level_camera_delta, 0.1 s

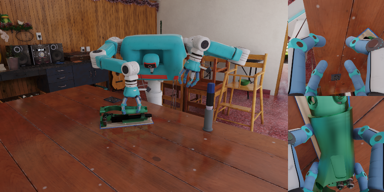R -70 378 971, 0 100 0, -70 0 -72, 86, tips 0 -47 123, 38 0 123, 0 52 124, -49 0 123. L 219 257 1023, -28 96 6, 8 9 -99, 45, tips 0 29 124, 30 0 123, 0 -30 123, -29 0 123. Base. Camera 1216, -1 30 95, 100 2 0

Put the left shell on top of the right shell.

R500504499500500502485t500521496i469500488m500466494r534500491 L500500500500500500501t500499500i500500500m500500500r500500500 B500500500
